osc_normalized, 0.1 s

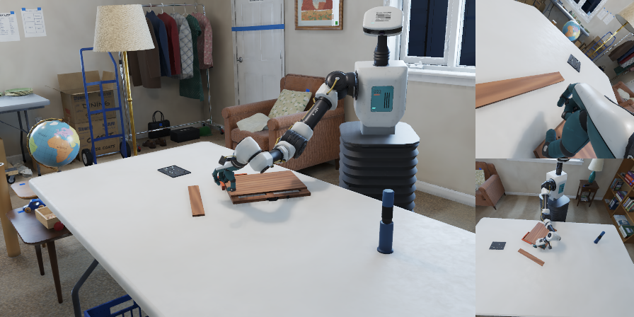R 427 -620 52, -8 -10 -99, -63 -77 13, 28, tips 16 17 107, 16 77 107, 6 43 74, -10 40 66, -21 39 59. Base. Camera 2097 -268 692, -94 -17 -29, -16 99 -4

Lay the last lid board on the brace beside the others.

[0.000, 0.000, 0.000, 0.000, 0.000, 0.000, 0.41, 0.000, 0.000, 0.000, 0.000, 0.000, 0.000, 0.000, 0.000, 0.000, 0.000, 0.000, 0.000, 0.000, 0.000, 0.000, -0.021, -0.031, 0.010]
